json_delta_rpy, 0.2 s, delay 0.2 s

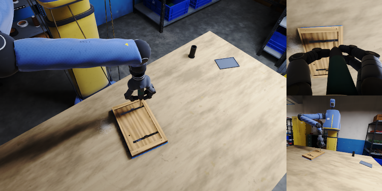R 637 6 132, -2 6 -100, 33 94 5, 18, tips 0 -21 157, 15 20 160, -15 20 159. Base. Camera 1115 -348 954, -47 37 -80, 61 79 1

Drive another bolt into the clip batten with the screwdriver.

{"arm": {"position": {"x": 7.1, "y": -38.9, "z": 2.2}, "rotation": {"roll": 3.5, "pitch": 5.0, "yaw": -9.0}, "grip": 0.02}}
